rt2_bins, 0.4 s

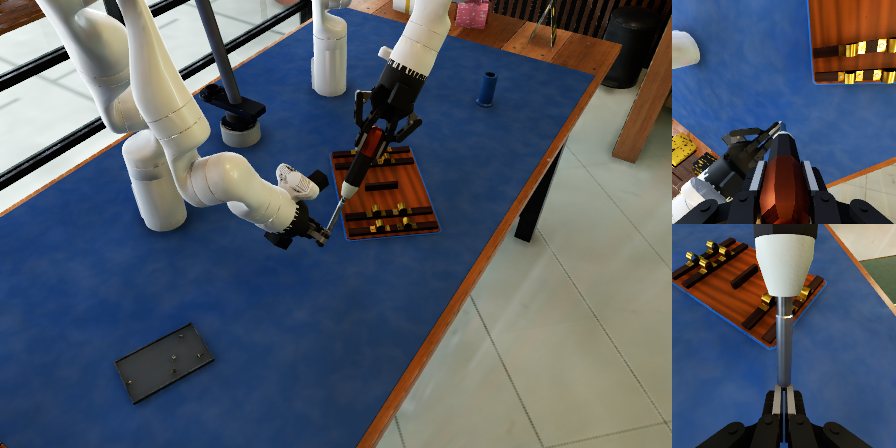R 435 -265 864, 15 61 -77, 97 -24 0, 2. L 467 -138 1010, -16 -52 -84, 78 45 -43, 30. Camera 875 -877 1617, -40 60 -70, 83 55 0

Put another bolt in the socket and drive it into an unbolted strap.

0 128 127 127 127 128 128 220 128 128 128 128 128 128 254
